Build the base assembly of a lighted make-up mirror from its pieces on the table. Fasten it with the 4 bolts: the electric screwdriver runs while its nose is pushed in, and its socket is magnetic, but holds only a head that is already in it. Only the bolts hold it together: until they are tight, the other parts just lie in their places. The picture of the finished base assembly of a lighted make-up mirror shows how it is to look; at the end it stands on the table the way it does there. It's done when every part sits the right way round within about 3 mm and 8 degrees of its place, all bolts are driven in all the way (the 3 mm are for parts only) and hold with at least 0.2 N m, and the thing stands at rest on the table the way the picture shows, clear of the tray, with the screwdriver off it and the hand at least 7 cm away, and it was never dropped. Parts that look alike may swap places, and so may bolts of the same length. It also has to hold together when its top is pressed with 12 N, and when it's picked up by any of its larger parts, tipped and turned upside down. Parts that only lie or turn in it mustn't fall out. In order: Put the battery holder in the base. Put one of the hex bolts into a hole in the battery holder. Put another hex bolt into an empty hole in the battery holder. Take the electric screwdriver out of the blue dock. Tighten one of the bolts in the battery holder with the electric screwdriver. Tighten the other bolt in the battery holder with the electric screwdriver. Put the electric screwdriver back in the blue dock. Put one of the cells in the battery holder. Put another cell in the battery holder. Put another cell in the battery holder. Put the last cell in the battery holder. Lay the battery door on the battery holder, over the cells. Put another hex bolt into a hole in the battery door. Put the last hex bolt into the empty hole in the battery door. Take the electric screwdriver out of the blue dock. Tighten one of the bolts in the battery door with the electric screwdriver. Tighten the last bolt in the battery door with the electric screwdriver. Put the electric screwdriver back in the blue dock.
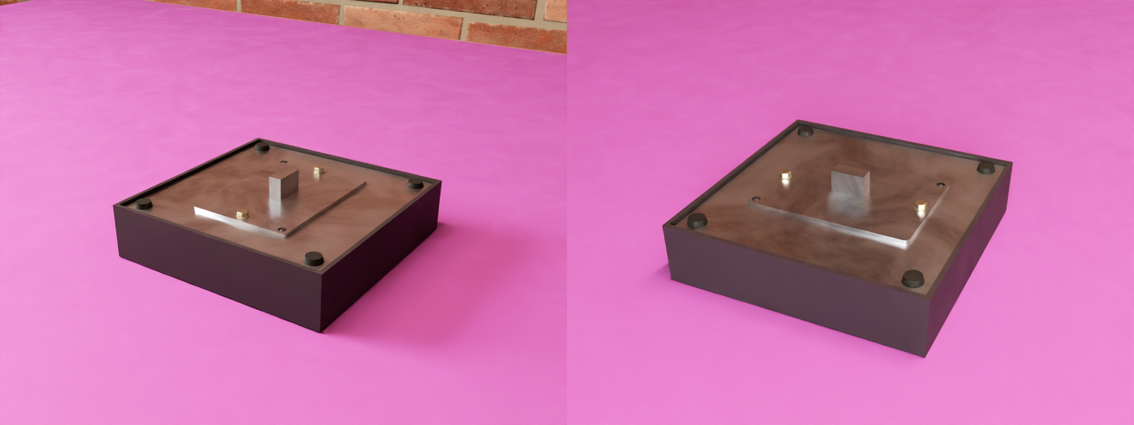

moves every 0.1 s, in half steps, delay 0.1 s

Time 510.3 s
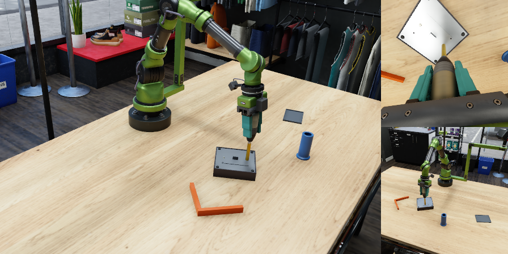C529 R560652512510599490568500573038e494565556

hold
hold
hold
hold
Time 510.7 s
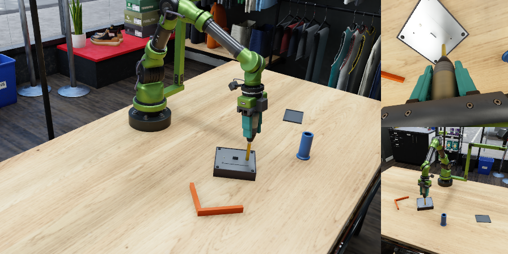C529 R560652512510599490568500573038e494565556

hold
hold
R500510500
hold
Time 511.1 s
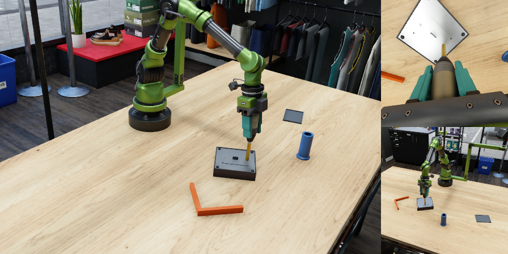C529 R560652512510599490568500573038e494565556

hold
hold
hold
hold
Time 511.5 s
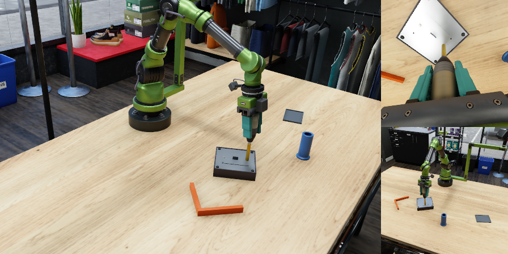C529 R560653512510599490568500573038e494565556

hold
hold
hold
hold
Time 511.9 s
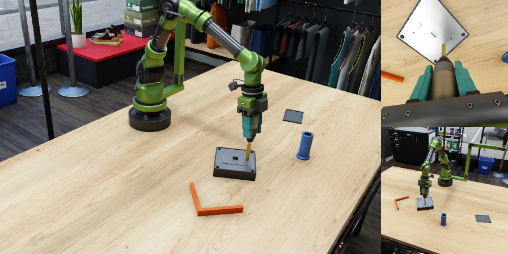C529 R560653512510599490568500573038e494565556

R499508501
hold
hold
hold
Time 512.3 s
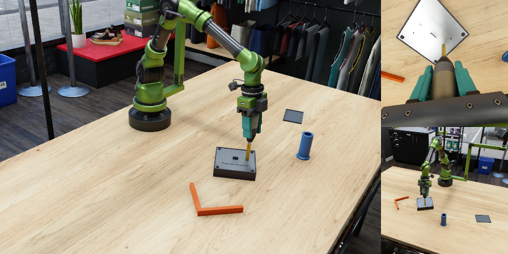C529 R560653512510599490568500573038e494565556

hold
hold
hold
hold
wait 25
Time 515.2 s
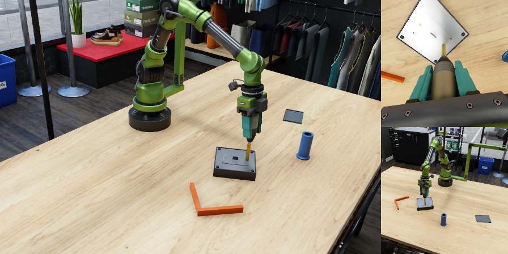C529 R560653512510599490568500573038e494565556

hold
hold
hold
hold
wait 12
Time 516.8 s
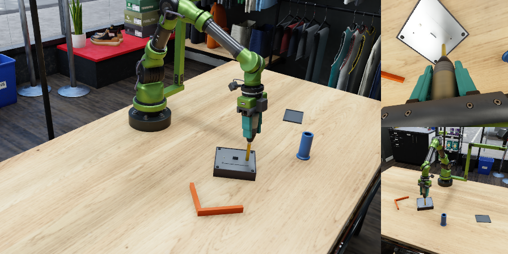C529 R560653512510599490568500573038e494565556

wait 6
R500506500
R500502500
R500498500
R500494500
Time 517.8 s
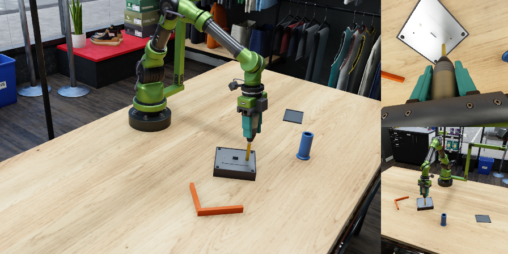C529 R560652512510599490568500573038e494565556

R500488500
R500474500
R501458501
R508446503500498500500
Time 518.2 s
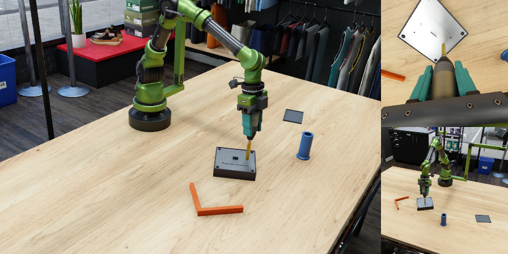C529 R560648512510599490568500573038e493564557

R517434506500496500500
R535428510500492500500
R551430515500486500500
R569444522500480500500
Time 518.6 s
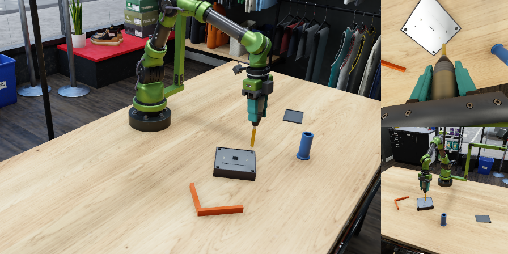C529 R566635514511599491565500576038e495564559

R585462527500478500500
R590480532500476500500
R591494536499476499500
R591504542499476499500
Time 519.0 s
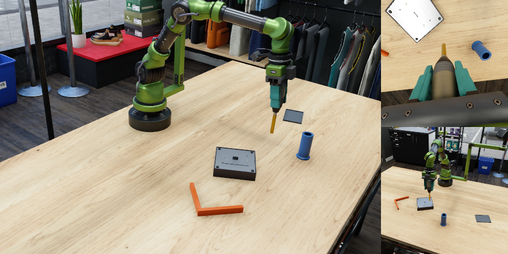C529 R583628520512599493551500586038e508571556

R590512546500478500500
R586516545500482500500
R580516542500484497500
R570514535500490497500
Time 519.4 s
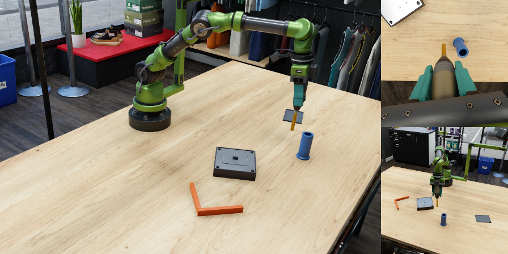C529 R602631530512599495538500593038e523583557

R561514525
R544518516500498500500
R528526509
R514536503
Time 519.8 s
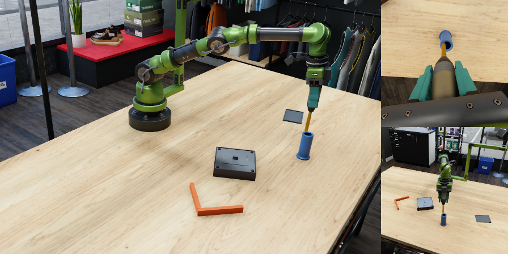C529 R614635535513599495534500594038e534595560

R504546501
R499554501
R499558501
R499554501
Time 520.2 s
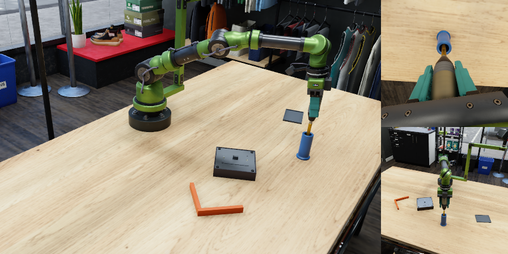C529 R615646535513599495534500594038e532593558

R500548500
R500538500e497506486
R500528500
R500518500
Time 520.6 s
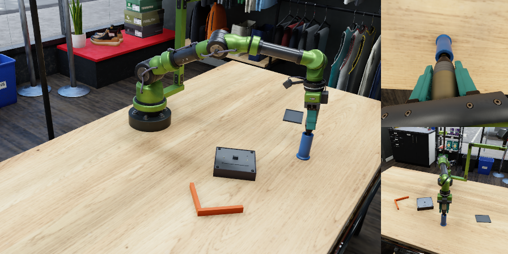C529 R615656535513599495534500594038e532594556

R500512500
R500506500
R499504501
hold
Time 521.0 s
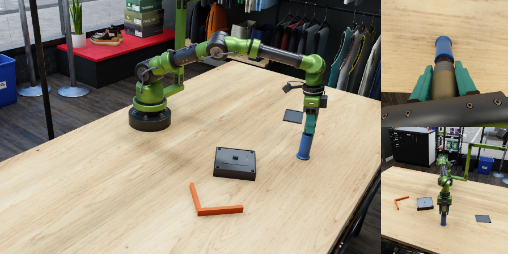C529 R615658535513599495534500594038e532595555

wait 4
R500502500500500500518
hold
hold
hold
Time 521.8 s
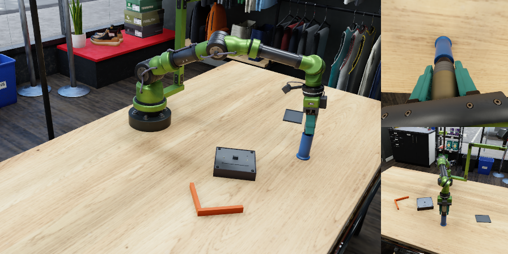C529 R615659535513599495534500594039e531594555

hold
R500500500
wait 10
R499498501
R496496501
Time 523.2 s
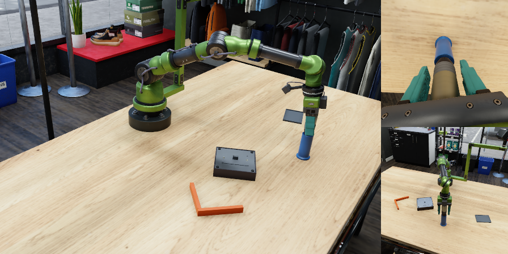C529 R615659535513599495534500594056e531594555

R490492501
R482488504
R470482510
R457478514
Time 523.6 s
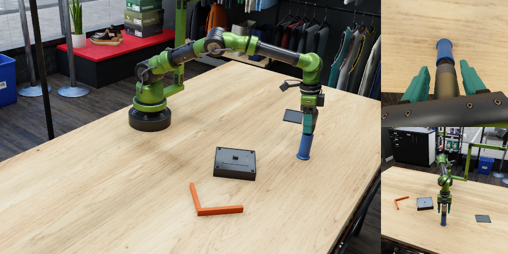C529 R611656536513599495534500594056e527589555

R446474519
R443474522
R450476521
R462482518
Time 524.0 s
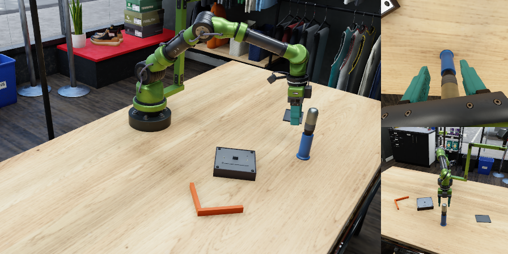C529 R600651541514599495534500594056e517577556

R476488512
R486494505
hold
hold
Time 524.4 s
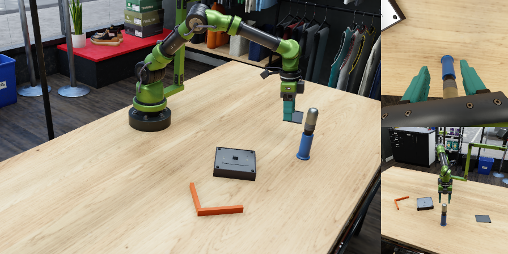C529 R596649542513599495534500594056e513574557

hold
hold
hold
hold
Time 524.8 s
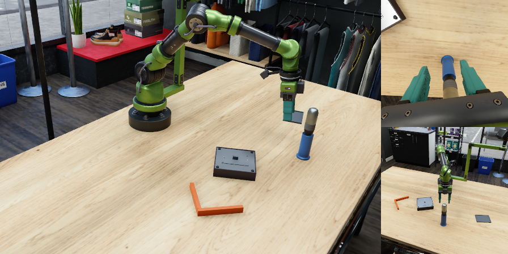C529 R596649542513599495534500594056e514574557

hold
hold
hold
hold
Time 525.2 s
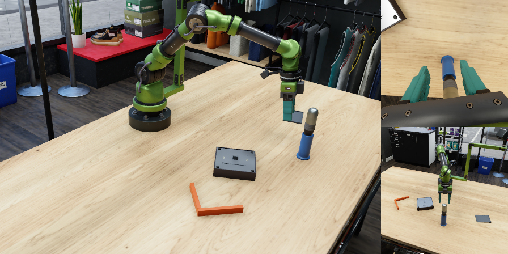C529 R596649542513599495534500594056e514574557

done
